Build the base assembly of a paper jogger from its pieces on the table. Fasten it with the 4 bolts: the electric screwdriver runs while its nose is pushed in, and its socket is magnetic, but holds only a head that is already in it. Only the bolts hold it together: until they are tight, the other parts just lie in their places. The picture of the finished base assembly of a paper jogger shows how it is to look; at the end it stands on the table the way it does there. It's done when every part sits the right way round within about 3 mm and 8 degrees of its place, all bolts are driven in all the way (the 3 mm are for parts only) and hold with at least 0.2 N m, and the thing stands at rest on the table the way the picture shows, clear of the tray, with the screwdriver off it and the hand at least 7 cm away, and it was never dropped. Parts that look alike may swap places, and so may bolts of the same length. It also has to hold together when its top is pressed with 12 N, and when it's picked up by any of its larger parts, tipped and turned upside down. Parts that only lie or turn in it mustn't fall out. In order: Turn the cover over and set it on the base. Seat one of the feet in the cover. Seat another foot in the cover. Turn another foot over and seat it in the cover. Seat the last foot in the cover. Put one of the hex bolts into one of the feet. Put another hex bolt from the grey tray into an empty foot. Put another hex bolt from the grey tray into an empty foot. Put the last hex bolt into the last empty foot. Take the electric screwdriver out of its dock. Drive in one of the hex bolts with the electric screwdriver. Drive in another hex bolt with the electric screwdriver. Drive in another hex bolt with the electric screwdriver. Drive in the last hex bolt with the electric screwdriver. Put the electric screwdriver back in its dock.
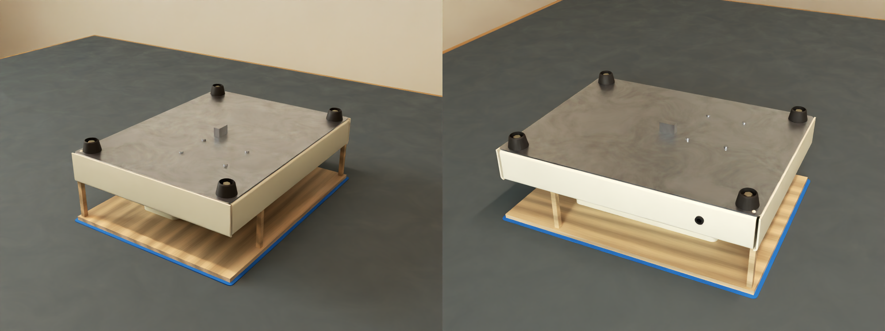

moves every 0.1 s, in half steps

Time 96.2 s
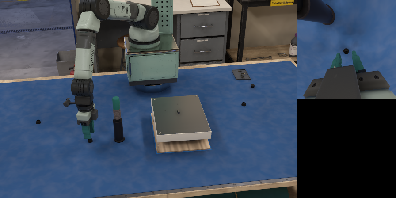C532 R427750583501600500480500402035e439630634

hold
hold
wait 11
R500508500
R500516500498500501496
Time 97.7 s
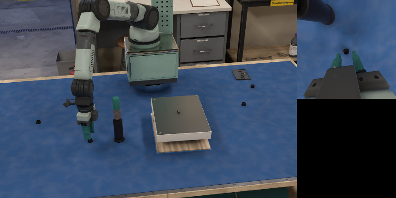C532 R427752583501600500480500402035e439630634

R501526502
R501532502
R500530500
R500520500
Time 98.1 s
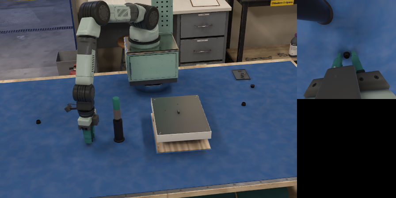C532 R427758583500600499480499402031e439634632

R500510500
R500504500500500500496
hold
R502498499500500500496
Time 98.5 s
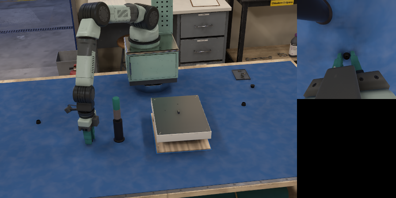C532 R427759583500600499480499402023e438635632

hold
R500500500500500500496
hold
R500500500500500500496
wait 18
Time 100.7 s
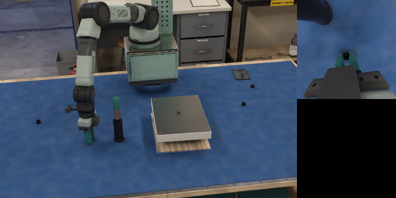C532 R428758583500600499480499402020e439635632

R500490500
R500474500
R499448498
R497424500
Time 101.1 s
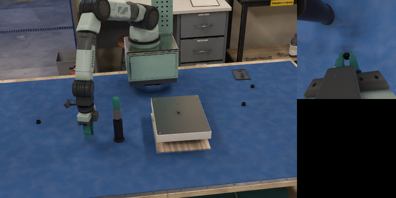C532 R427750583500600499480499402020e439630634

R498408501500500500500
R500398500
R503394500
R503396500
